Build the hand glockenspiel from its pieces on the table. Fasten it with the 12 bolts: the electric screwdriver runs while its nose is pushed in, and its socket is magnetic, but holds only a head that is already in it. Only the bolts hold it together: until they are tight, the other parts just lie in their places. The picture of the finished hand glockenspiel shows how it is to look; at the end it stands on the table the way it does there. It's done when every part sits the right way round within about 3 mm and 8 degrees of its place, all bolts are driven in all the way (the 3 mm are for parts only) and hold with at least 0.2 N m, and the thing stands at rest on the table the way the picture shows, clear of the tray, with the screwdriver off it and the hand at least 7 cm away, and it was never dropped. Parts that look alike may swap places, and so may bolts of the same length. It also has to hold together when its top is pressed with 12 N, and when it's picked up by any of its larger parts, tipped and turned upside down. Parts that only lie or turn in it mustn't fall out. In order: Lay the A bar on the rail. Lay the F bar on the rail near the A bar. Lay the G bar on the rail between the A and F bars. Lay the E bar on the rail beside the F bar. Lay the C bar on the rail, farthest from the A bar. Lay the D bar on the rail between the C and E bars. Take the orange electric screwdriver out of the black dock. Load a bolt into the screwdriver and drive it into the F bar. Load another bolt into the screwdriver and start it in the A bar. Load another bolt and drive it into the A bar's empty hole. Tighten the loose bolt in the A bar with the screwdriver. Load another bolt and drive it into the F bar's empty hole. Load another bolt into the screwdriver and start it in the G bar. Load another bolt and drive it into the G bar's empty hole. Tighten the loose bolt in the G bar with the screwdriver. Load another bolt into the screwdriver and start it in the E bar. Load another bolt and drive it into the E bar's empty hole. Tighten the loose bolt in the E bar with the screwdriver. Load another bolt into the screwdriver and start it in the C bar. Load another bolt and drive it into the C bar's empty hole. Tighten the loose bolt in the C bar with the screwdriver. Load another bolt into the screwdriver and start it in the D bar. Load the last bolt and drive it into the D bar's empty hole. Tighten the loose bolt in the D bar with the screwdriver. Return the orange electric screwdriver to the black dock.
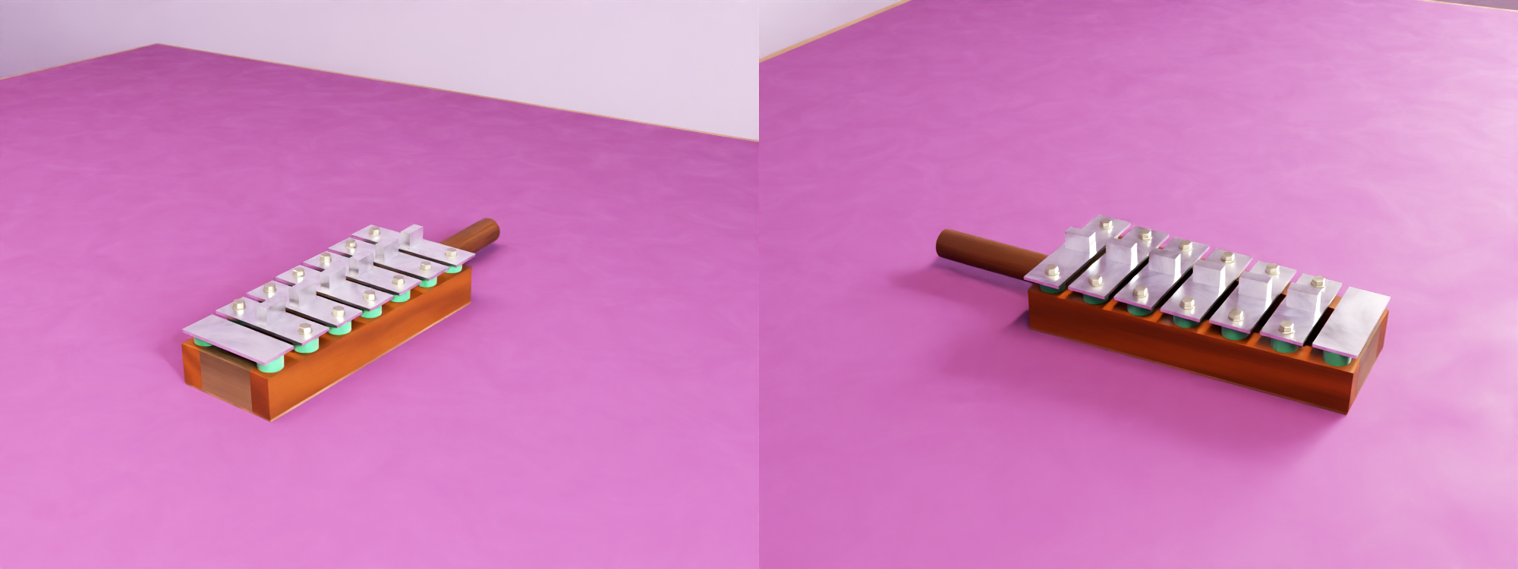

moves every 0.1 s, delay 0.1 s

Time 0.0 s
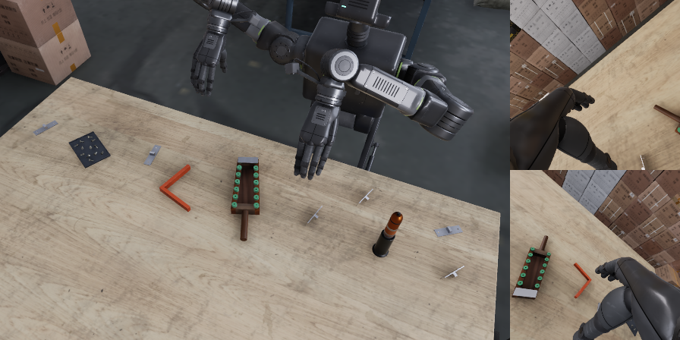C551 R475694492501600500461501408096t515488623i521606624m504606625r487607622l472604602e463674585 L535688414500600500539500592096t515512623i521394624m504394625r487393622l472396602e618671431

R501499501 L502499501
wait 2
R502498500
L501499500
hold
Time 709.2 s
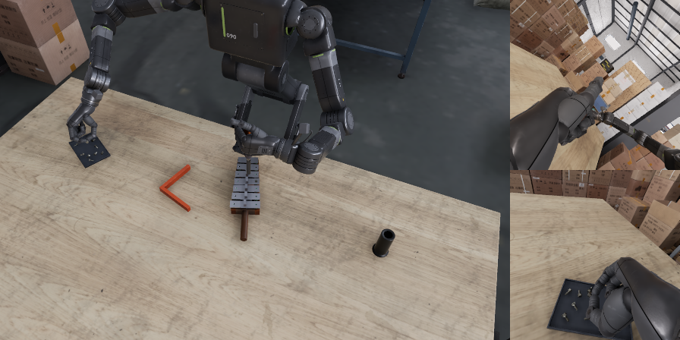C551 R360762494524588460413501451000t518538606i519552608m507545564r490542557l478542552e370696602 L490700458444492583582509556000t566405579i521463572m505466567r489467566l470450575e570738492

R535474488492488485500 L474480467
R535474487492488485500 L475487467499497500500
R535473487492488485500 L480492473499497500500
R535473488492488486500 L487496481
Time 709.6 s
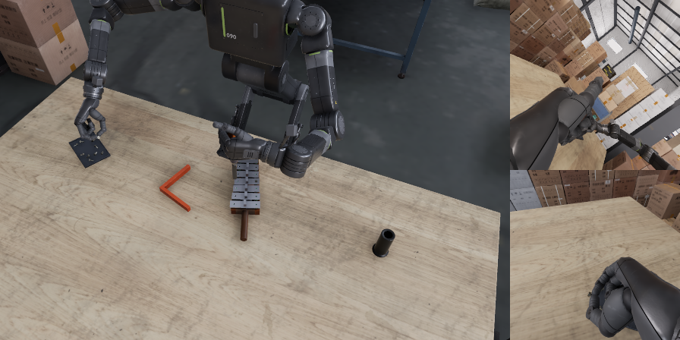C551 R375752488547576456423511437000t518538606i519552608m507545564r490542557l478542552e369694602 L479693444441492581580509559000t566405579i521463572m505467567r489467566l470450575e559731482

R536475488492488486500e499497494 L494497491
R538478488492488485500
R538482487492488485500
R539488488492488485500
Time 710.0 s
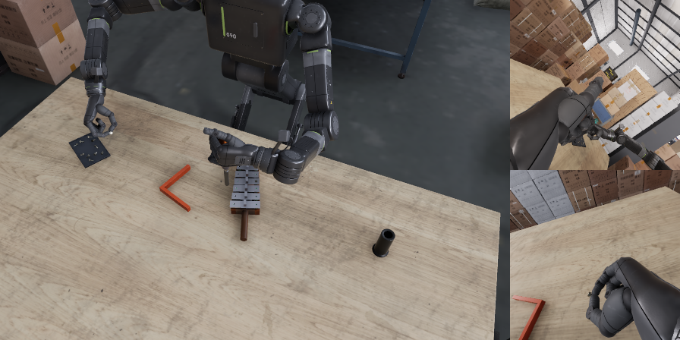C551 R390742483568560458438518424000t518538606i519552608m507545564r490542557l478542552e369694599 L476692440440492580579509560000t566405579i521463572m505467567r489467566l470450575e557729481

R540493487492488486500 L501499500
R542499487492488486500
R545502486492488486500
R546503486492488485500
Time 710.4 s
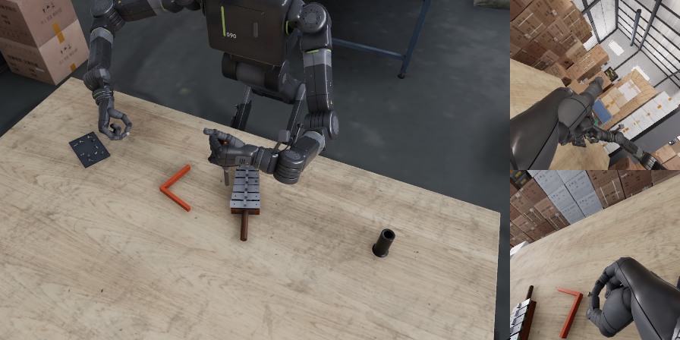C551 R409739477587538467458519411000t518538606i519552608m507545564r490542557l478542552e372706592 L476692440440492580579509560000t566405579i521463572m505467567r489467566l470450575e557729481

R545502485492489486500
R544501484492489486500
R544502483493489486500e525538471
R544504483493488486500
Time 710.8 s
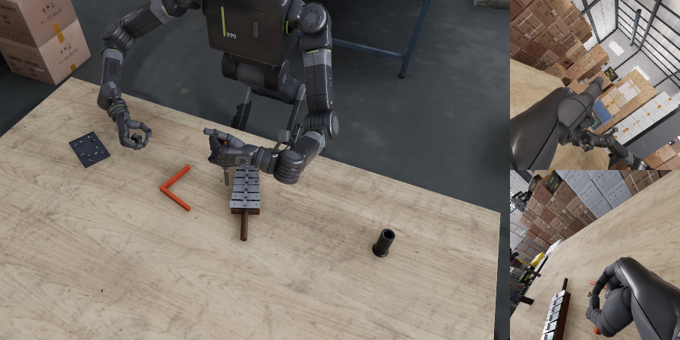C551 R425740472596519477474516405000t518538606i519552608m507545564r490542557l478542552e381723582 L476692440440492580579509560000t566405579i521463572m505467567r489467566l470450575e557729481

R545505483492488486500
R545505484492489486500
R546504484492489486500
R547503483492489486500e540522462
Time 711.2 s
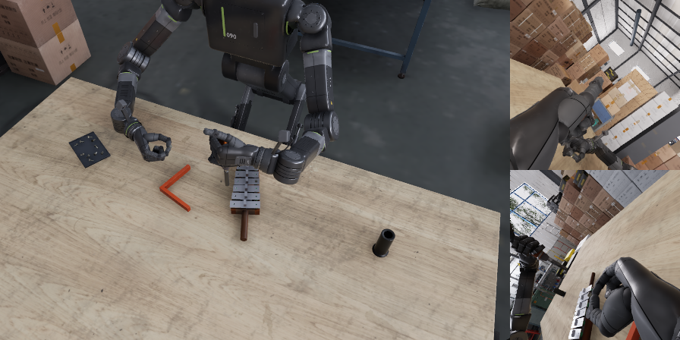C551 R444741465600497493493509401000t518538606i519552608m507545564r490542557l478542552e397737569 L476692440440492580579509560000t566405579i521463571m505467567r489467566l470450575e557729481

R543501484493489487500
R538500486494490488500
R527500490495493491500
R518500494497496495500
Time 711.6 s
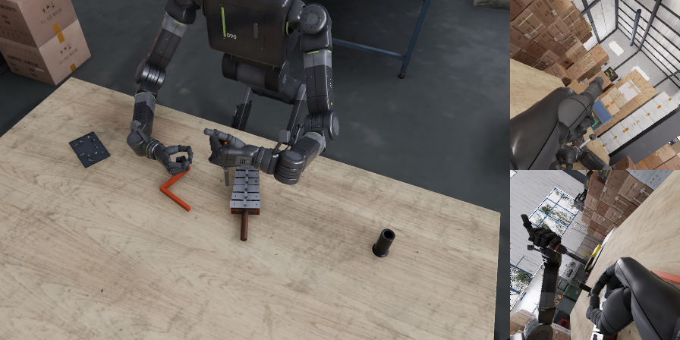C551 R460741459597479509509499400000t518538606i519552608m507545564r490542557l478542552e411741555 L476692440440492580579509560000t566405579i521463571m505467567r489467566l470450575e557729481

R508500497498498498500
R503499500
R500499501500500500500
hold
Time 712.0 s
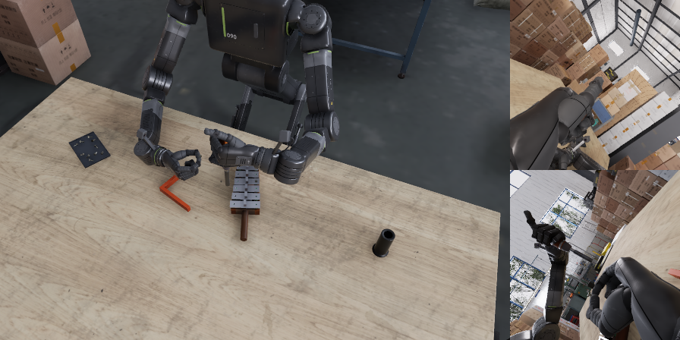C551 R464741458596476512512496401000t518538606i519552608m507545564r490542557l478542552e414741552 L476692440440492580579509560000t566405579i521463571m505467567r489467566l470450575e557729481

hold
hold
R499499501
hold
hold
hold
R500499501
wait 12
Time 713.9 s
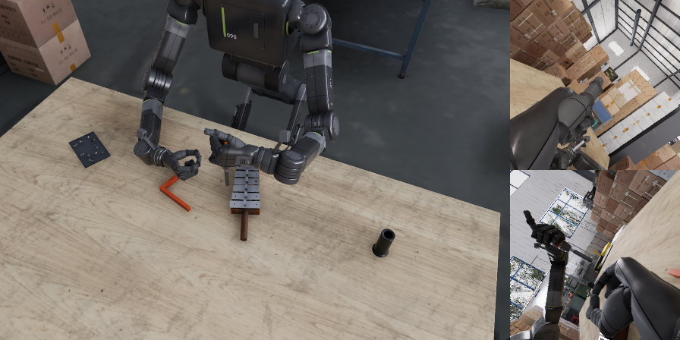C551 R464741458596477512512497401000t518538606i519552608m507545564r490542557l478542552e414741552 L476692440440492580579509560000t566405579i521463571m505467567r489467566l470450575e557729481

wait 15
Ri501497499
hold
hold
hold
hold
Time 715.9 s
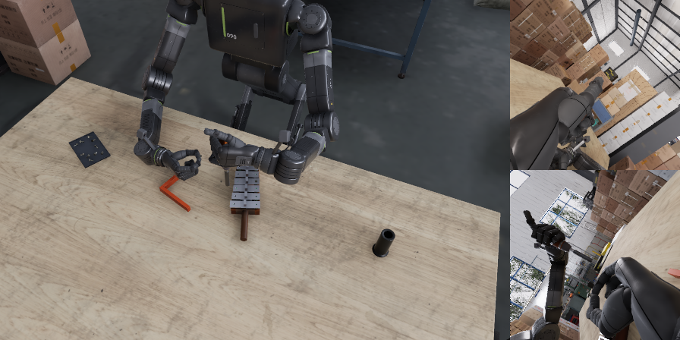C551 R464741458596477512512497401000t518539606i520552609m507545564r490542557l478542552e414741552 L476692440440492580579509560000t566405579i521463571m505467567r489467566l470450575e557729481

hold
Ri500497498
hold
hold
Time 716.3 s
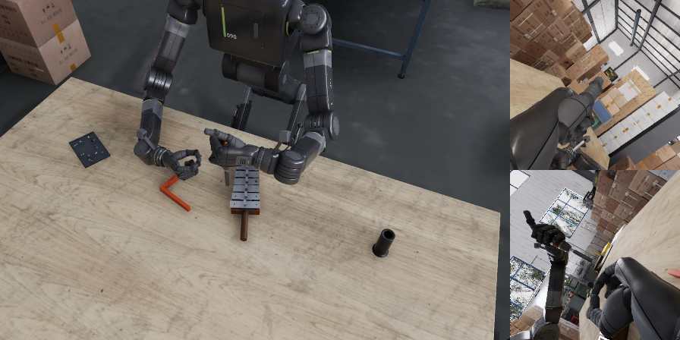C551 R464741458596477512512497401000t518539606i519552609m507545564r490542557l478542552e414741552 L476692440440492580579509560000t566405579i521463571m505467567r489467566l470450575e557729481

hold
hold
hold
hold
hold
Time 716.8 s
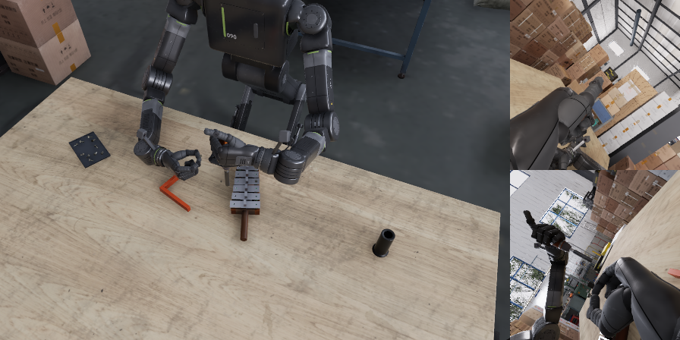C551 R464741458596477512512497401000t518539606i519552609m507545564r490542557l478542552e414741552 L476692440440492580579509560000t566405579i521463571m505467567r489467566l470450575e557729481

hold
hold
hold
hold
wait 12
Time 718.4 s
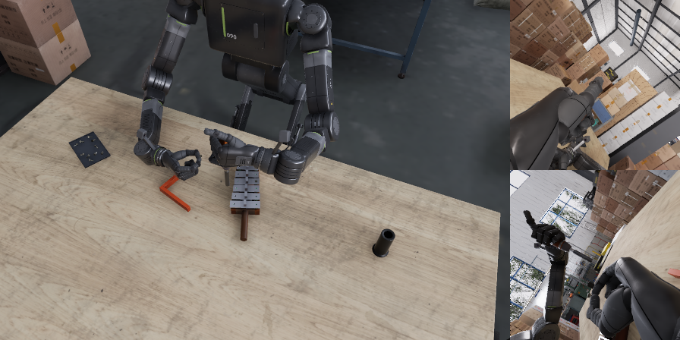C551 R464741458596477512512497401000t518539606i519552609m507545564r490542557l478542552e414741552 L476692440440492580579509560000t566405579i521463571m505467567r489467566l470450575e557729481

hold
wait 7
L498498504500499500500
L495497508499497500500
L489497517499494501500
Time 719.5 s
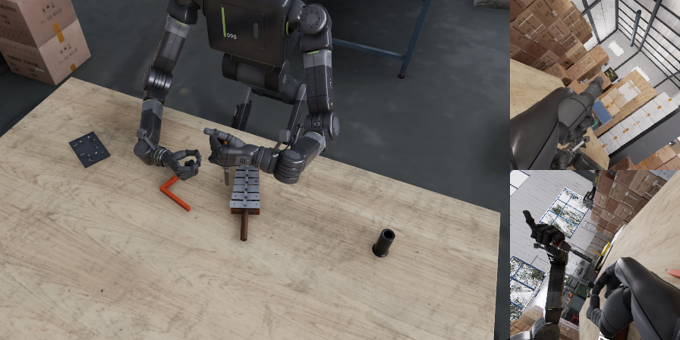C551 R464741458596477512512497401000t518539606i519552609m507545564r490542557l478542552e414741552 L475692441439492579578509562000t566405579i521463571m505467567r489467566l470450575e557730482

L483498525499491502500
L477497534499488503500
Ri501497497 L473496540498485503500
L470497543498485503500e505522530
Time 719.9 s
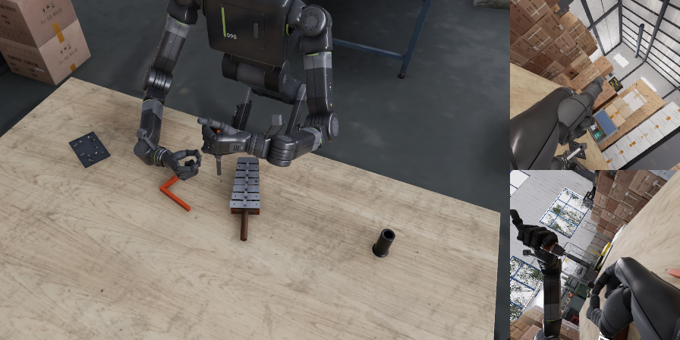C551 R464741458596477512512497401000t518539606i519552609m507545564r490542557l478542552e414741553 L466691453427491568567513573000t566405579i521463571m505467567r489467566l470450575e559739491

L470498542499485504500
Ri500497498 L475500536499487504500
L481503529499489503500
L488505519499493502500
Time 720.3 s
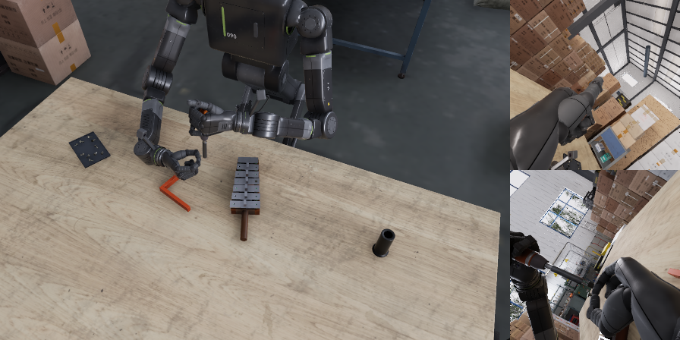C551 R463741458596476512512497401000t518539606i519552608m507545564r490542557l478542552e414741552 L455692467417488554552517584000t566405579i521463571m505467567r489467566l470450575e559746502

L493507512499496501500
L497506505
L499504502
hold
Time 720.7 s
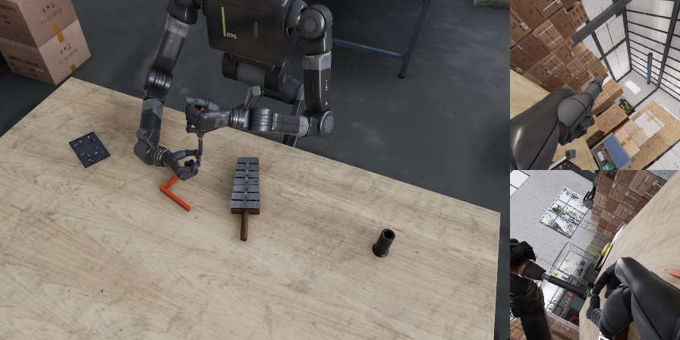C551 R463741458596476512512497401000t518539606i519552608m507545564r490542557l478542552e414741552 L453694469415487551548518586000t566405579i521463571m505467567r489467566l470450575e559748506

hold
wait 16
Rt501503499
hold
hold
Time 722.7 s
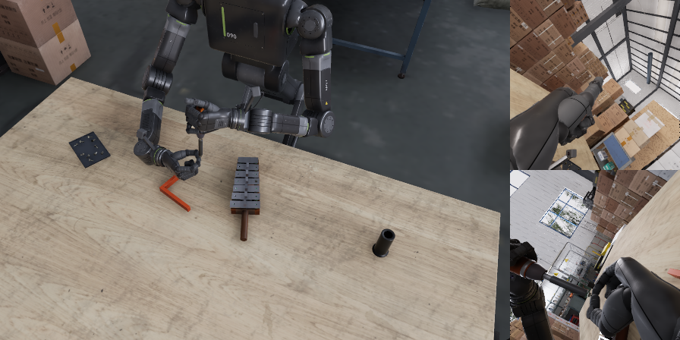C551 R463741458596476512512497401000t518539606i519552608m507545564r490542557l478542552e414741552 L453695469415487551548518586000t566405579i521463571m505467567r489467566l470450575e559748506

hold
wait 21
Rt501503498
hold
R501498501501497499500
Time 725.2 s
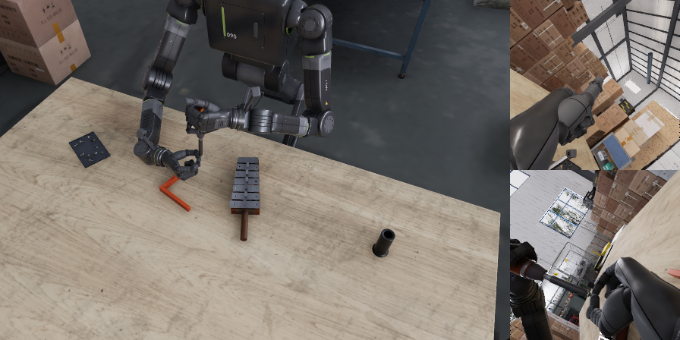C551 R463741458596476512512497401000t518539606i519552608m507545564r490542557l478542552e414741552 L453695469415487551548518586000t566405579i521463571m505467567r489467566l470450575e559748506

R501498501503493499500
R501497500504491499500
R501498500505491500500
R501497500504493500500
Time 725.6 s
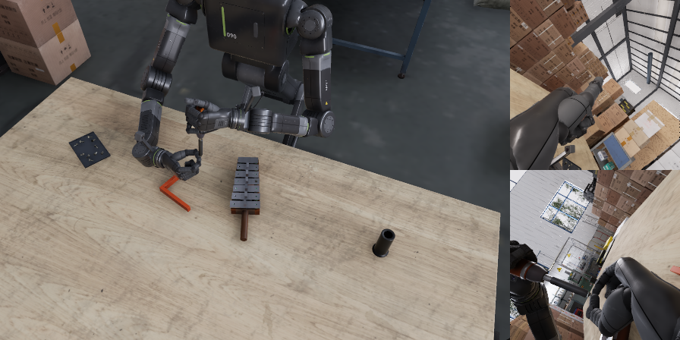C551 R464741458595474520521501402000t518539606i519552608m507545564r490542557l478542552e414738547 L453695469415487551548518586000t566405579i521463571m505467567r489467566l470450575e559748506

hold
hold
R501498501
R501498502499503500500
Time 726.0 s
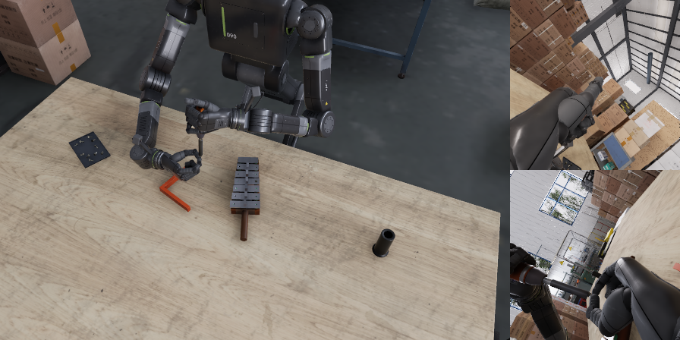C551 R464741458594474523525504403000t518539606i519552608m507545564r490542557l478542552e413737546 L453695469415487551548518586000t566405579i521463571m505467567r489467566l470450575e559748506

R501498502499507500500
R500498502499509499500
R499498502499509499500
R500498502500503500500
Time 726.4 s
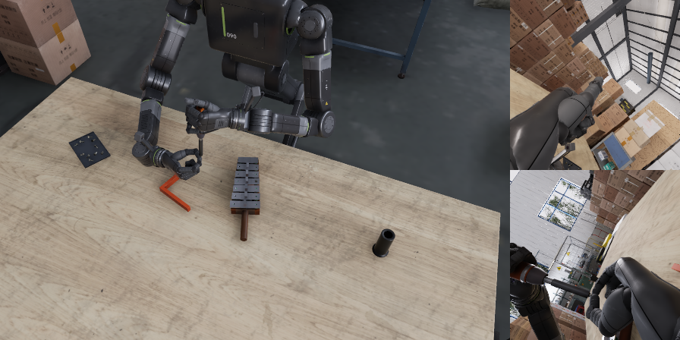C551 R464740458595473515516502401000t518539605i519552608m507545564r490542557l478542552e413741552 L453695469415487551548518586000t566405579i521463571m505467567r489468566l470450575e559748506

R500499501501494501500
R500498499501487501500 L500499501500500500500
R500499499501484501500
R500498499501485501500
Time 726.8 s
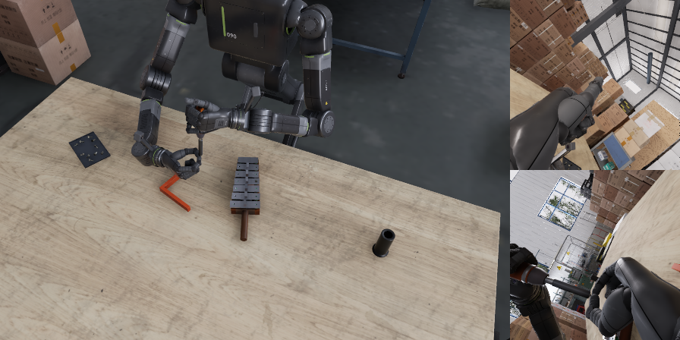C551 R464740458594474524525503403000t518538606i519552608m507545564r490542557l478542552e414736545 L453695469415487551548518586000t566405579i521463571m505467567r489468566l470450575e559748506

R501498499501489500500
R501498501500498500500
R501498502499507500500e492508514
R500498503499512500500 L500498502m500498496
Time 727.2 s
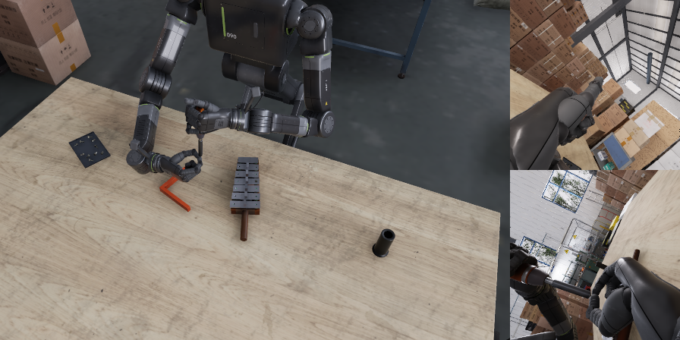C551 R464740458591474532535504406000t518538606i519552608m507545564r490542557l478542552e414735542 L453695469415487551548518586000t566405579i521463571m505467567r489468566l470450575e559749506

R500498503499513499500
R500498502
R500498501500500500500
R500499500500496500500
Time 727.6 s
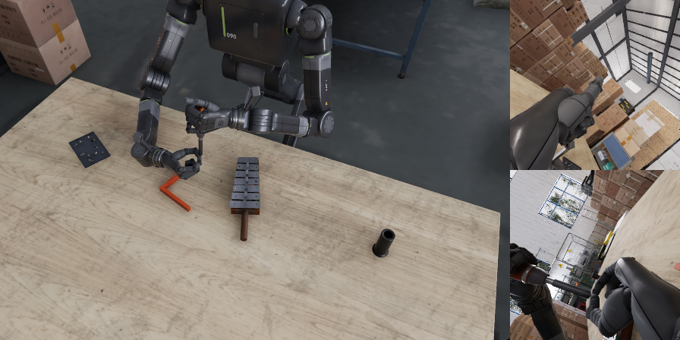C551 R464740458594474520522503402000t518538606i519552608m507545564r490542557l478542552e412738548 L453695470415487551549518586000t566405579i521463571m505467566r489468566l470450575e559749506

R500500500
R500502501500501500500
R499503502499504500500
R499504502499506500500
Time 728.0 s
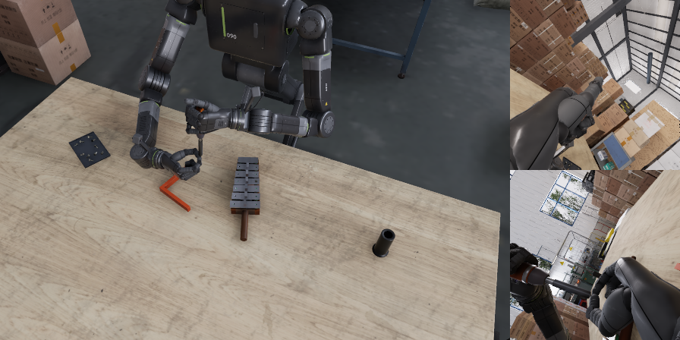C551 R464740458594474522524503403000t519538606i519552608m507545564r490542557l478542552e413738548 L453695469415487551549518586000t566405579i521463571m505467566r489468566l470450575e559749506

R499505501499507500500t500503498
R499505500500507500500
R500504501500507500500i501496498
R500502502t500502499
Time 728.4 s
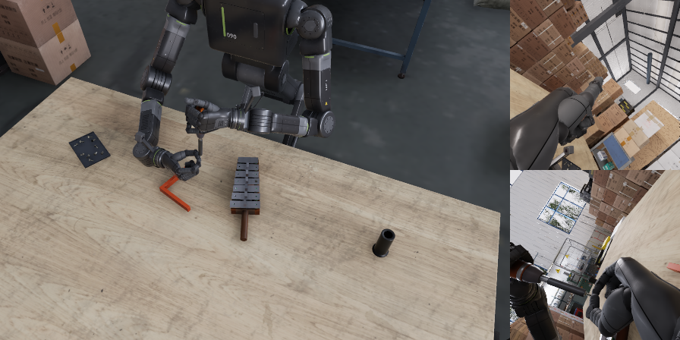C551 R463742458596474513514502401000t519539605i519551607m507545564r490542557l478542552e413741552 L453695469415487551548518586000t566405579i521463571m505467566r489468566l470450575e559749506

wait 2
Rt499503500
hold
Ri501497498
Ri500496498
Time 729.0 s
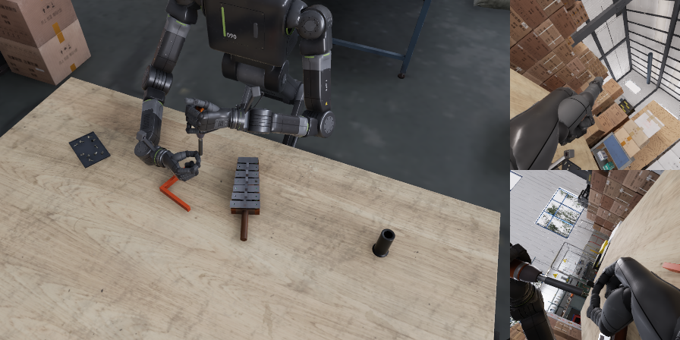C551 R463743458596474511512502401000t518540605i520551608m507545564r490542557l478542552e414742553 L453695469415487551548518586000t566405579i521463571m505467566r489468566l470450575e559749506

hold
hold
hold
hold
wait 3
